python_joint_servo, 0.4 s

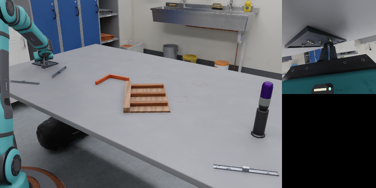R joints -59 19 105 78 23 -95, 443 794 18, 4 81 -59, -100 5 0, 6. Base. Camera 89 -969 526, 49 77 -41, 84 -54 -1
arm.servo_j([-1.026, 0.333, 1.840, 1.364, 0.397, -1.652])
arm.gripper.move(0.006)
base.move(0.000, 0.000, 0.000)

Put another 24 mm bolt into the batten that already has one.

arm.servo_j([-1.027, 0.327, 1.835, 1.333, 0.398, -1.619])
arm.gripper.move(0.000)
